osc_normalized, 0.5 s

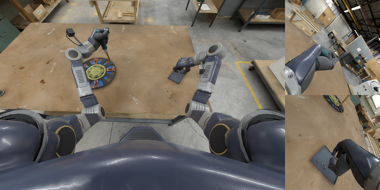R 532 -257 819, 9 -4 -100, 36 93 -1, 1, tips 17 35 107, 19 59 108, 7 43 74, -10 40 66, -21 40 60. L 642 172 1023, 30 -95 -3, -95 -30 -5, 0, tips 35 -65 102, 20 -41 65, 6 -39 66, -9 -34 62, -22 -32 59. Base. Head 0 64. Camera 97 0 1351, 44 0 -90, 0 -100 0

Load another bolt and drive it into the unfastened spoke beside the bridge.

[0.017, -0.140, -0.201, 0.047, 0.117, 0.242, 0.98, 0.000, 0.000, 0.000, 0.000, 0.000, 0.000, 0.000, 0.000, 0.000, 0.000, 0.000, 0.000, 0.000, 0.000, 0.000, 0.270, 0.606, -0.111, -0.001, -0.004, 0.278, 1.00, 0.000, 0.000, 0.000, 0.000, 0.000, 0.000, -0.006, 0.000, 0.000, 0.006, -0.001, -0.004, 0.000, 0.000, 0.000, 0.000, 0.000, 0.000, 0.000, 0.000]
